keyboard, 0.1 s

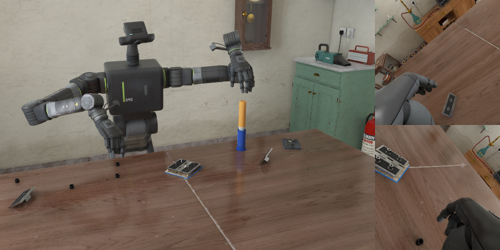R -298 565 1302, 0 100 0, 75 0 -66, 42, tips 15 8 124, 15 86 126, 6 43 74, -10 40 66, -21 39 59. L 216 359 1517, 0 100 0, -32 0 95, 96, tips 15 12 123, 21 -106 124, 4 -106 125, -13 -107 122, -28 -104 102. Base. Camera 671, -1 33 94, 100 2 0

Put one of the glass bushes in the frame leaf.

R> f1 x1 L> d1
